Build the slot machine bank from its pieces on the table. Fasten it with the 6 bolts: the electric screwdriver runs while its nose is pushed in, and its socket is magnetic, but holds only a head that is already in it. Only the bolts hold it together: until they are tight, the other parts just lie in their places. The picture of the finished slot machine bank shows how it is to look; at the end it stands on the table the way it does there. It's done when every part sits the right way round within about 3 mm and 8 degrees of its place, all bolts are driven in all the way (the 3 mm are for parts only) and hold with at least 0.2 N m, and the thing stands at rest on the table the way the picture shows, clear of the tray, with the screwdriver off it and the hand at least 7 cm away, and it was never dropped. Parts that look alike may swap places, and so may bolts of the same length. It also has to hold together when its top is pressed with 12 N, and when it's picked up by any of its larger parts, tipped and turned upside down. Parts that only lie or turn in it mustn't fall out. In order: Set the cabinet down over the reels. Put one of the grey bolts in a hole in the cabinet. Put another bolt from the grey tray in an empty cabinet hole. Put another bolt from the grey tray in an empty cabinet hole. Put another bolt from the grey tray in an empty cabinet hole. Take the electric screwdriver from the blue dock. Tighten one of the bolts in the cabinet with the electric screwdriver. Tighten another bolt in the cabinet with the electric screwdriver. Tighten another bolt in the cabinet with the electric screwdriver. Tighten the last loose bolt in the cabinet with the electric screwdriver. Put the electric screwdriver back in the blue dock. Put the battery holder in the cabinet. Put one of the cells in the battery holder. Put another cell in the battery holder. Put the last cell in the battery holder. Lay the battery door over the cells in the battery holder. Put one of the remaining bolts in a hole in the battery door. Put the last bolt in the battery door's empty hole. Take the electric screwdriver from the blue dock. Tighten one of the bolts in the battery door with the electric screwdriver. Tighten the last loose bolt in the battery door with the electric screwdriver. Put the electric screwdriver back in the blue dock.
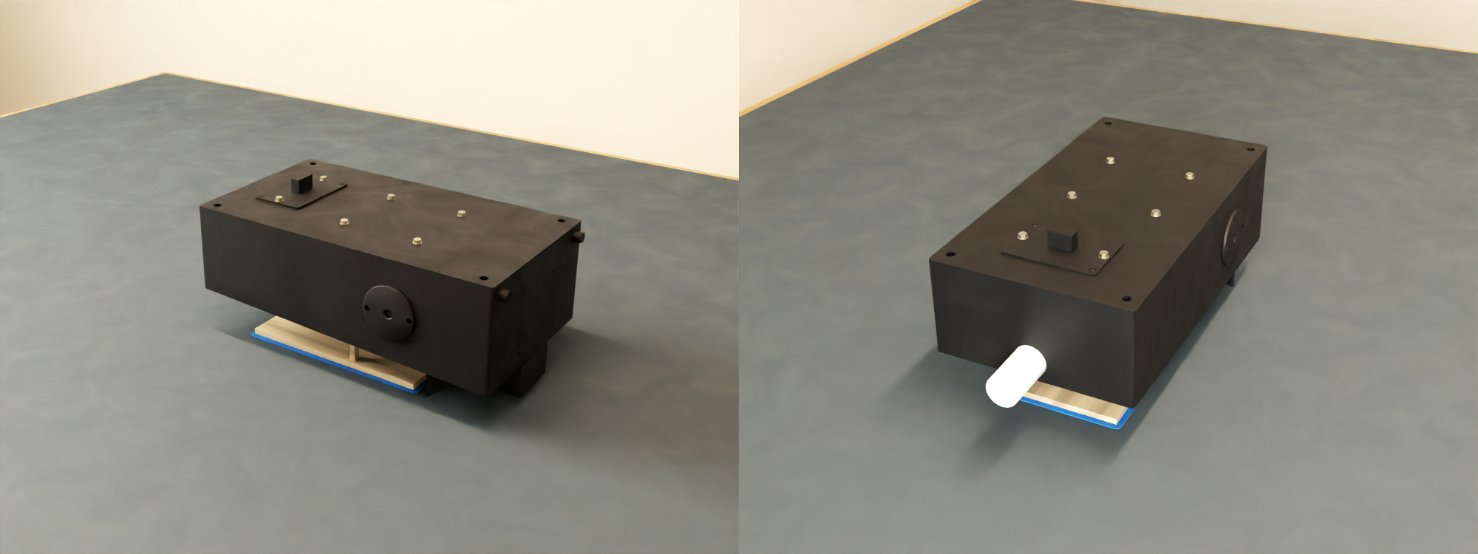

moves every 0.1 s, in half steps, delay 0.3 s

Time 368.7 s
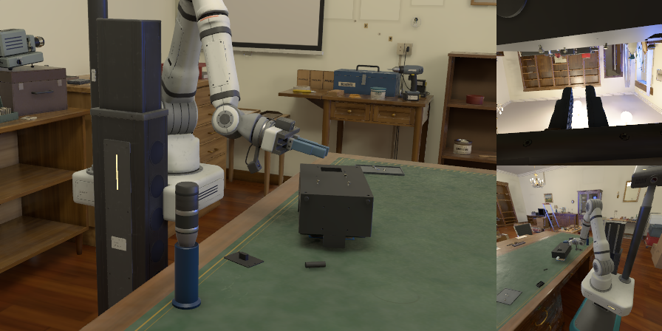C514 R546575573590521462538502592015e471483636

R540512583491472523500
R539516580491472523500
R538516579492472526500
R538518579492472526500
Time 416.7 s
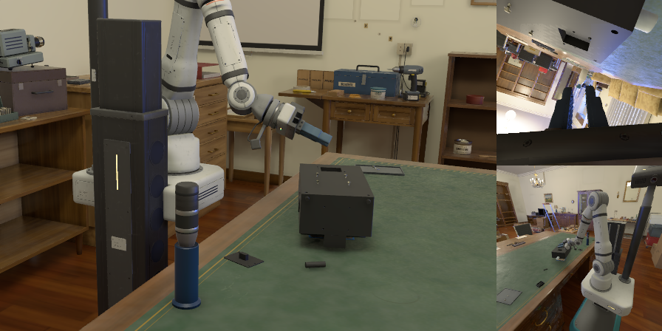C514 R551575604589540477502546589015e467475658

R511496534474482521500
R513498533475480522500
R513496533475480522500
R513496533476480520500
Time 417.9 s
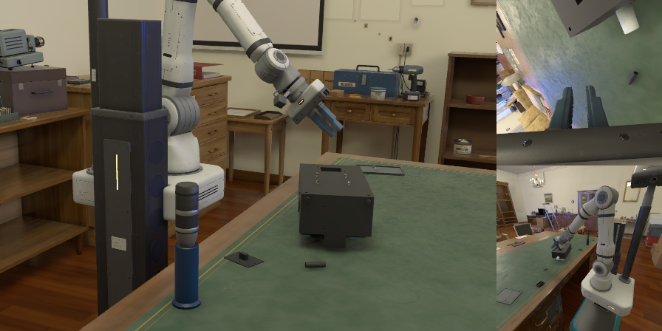C514 R559573625571568482443571542015e458472674

R504498522489484512500
R505498521489484512500
R507498522488484514500
R507498525488480514500
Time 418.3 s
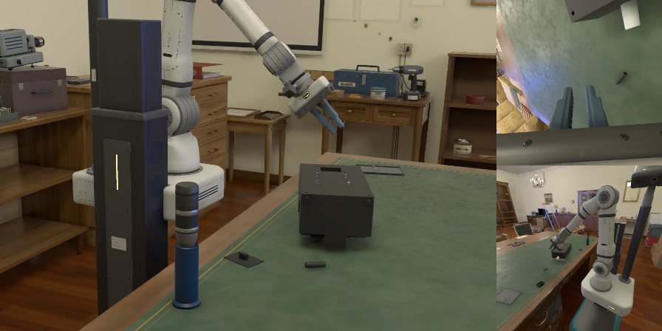C514 R560573630566573483432568526015e458472675

R506500526486478517500
R506500531485474519500
R507498532483472518500
R507496532485470519500
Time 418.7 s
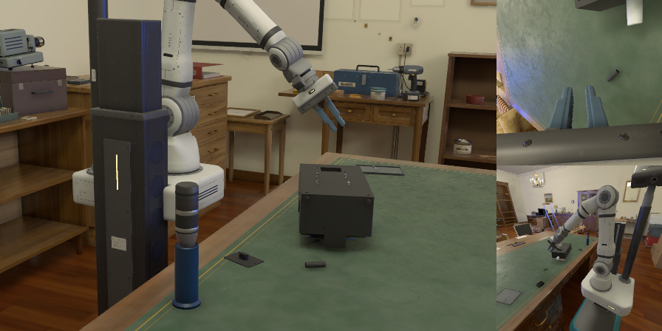C514 R562572635561578485423562511015e458472675

R508496535485470519500
R509496536485470519500
R509496533488470518500
R510496531489468519500
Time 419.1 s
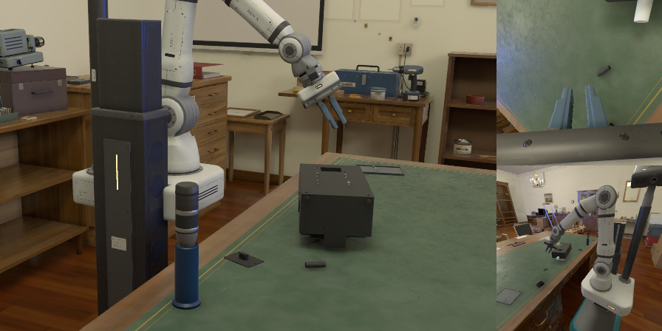C514 R564572641552584487415551488015e459472675

R510496531489468519500
R509496533490468518500
R509496533491468516500
R509494533491468516500
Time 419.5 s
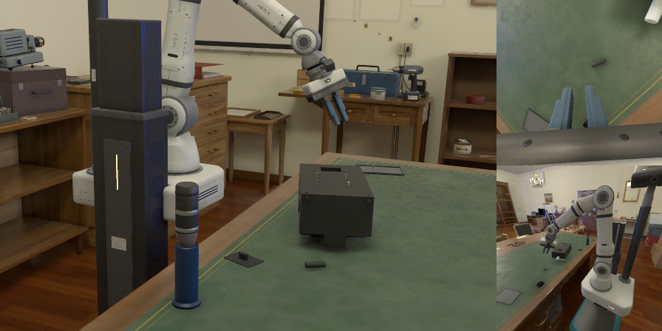C514 R566571648543590489414537464015e463473675

R509496536492468519500
R508496537493466517500
R508498537494466515500
R508496537496466517500
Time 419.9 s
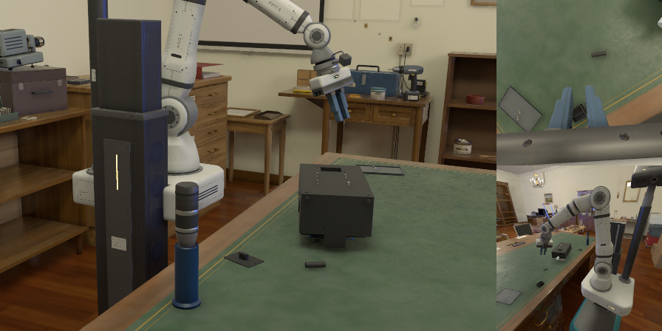C514 R568570655533594492422523442015e467473675

R509496536496466517500
R511496534496466517500
R509494536497466515500
R512494540499466516500
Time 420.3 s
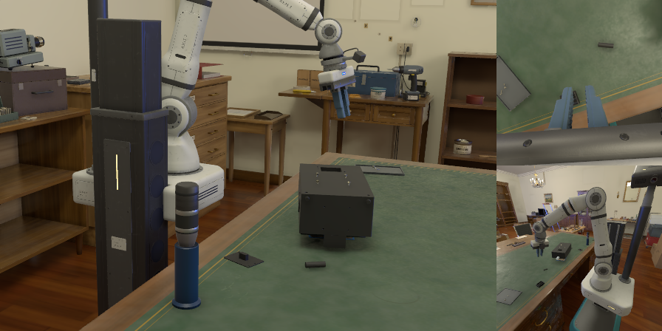C514 R571569664521598495439509421015e474475676

R514492543501466516500
R518492549501466516500
R519490554501468513500
R521488561502472511500
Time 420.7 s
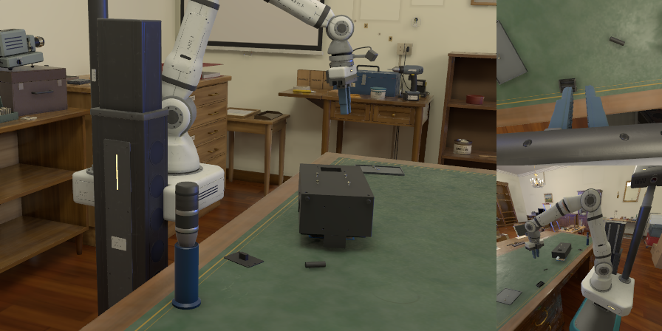C514 R573568671512599497457502410015e479476677

R521488558502480508500
R515492545501490506500
R508494527
R502498511
